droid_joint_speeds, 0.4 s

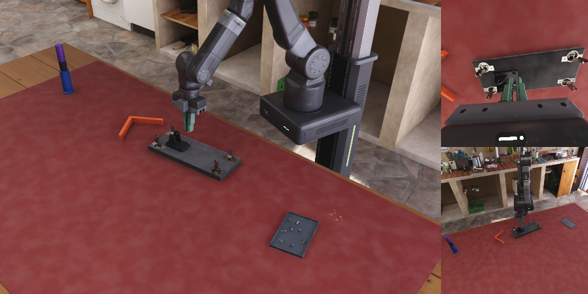R joints -1 40 99 4 36 -26, 514 -44 91, 9 5 -99, -40 92 1, 6. Torso joints 438. Base. Camera 1080 1170 971, -40 -70 -59, -87 50 0

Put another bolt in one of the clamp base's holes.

[0.00, 0.12, 0.01, 0.01, -0.12, -0.02, 1.00, 0.000, 0.000, 0.000, 0.000]
